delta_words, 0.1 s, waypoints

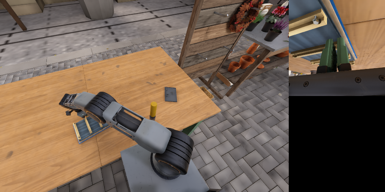R -369 729 405, 33 94 12, -39 2 92, 6. Base. Camera 774, 0 79 61, 100 0 0

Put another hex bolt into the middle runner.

R left 1 down 3 close 6
